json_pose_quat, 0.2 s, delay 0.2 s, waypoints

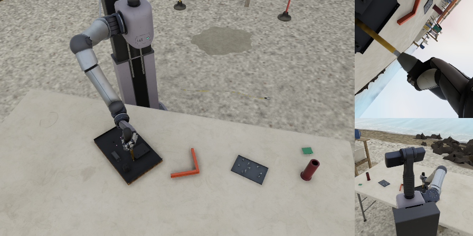R 650 -326 182, 73 -64 -24, 66 75 0, 0, tips 13 37 102, 18 42 103, 4 39 102, -10 39 100. Base. Camera 1331 -441 1125, -58 30 -76, 48 88 -1
{"arm": {"position": [0.650, -0.326, 0.182], "rotation": [0.576, 0.280, 0.737, -0.217], "gripper": 0.000, "thumb": [0.013, 0.037, 0.102], "index": [0.018, 0.042, 0.103], "middle": [0.004, 0.039, 0.102], "ring": [-0.010, 0.039, 0.100]}, "base": [0.000, 0.000, 0.000]}

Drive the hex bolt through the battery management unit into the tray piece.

{"arm": {"position": [0.650, -0.326, 0.176], "rotation": [0.574, 0.281, 0.738, -0.216], "thumb": [0.016, 0.060, 0.091], "index": [0.016, 0.025, 0.093], "middle": [0.004, 0.035, 0.099], "ring": [-0.010, 0.038, 0.099]}}
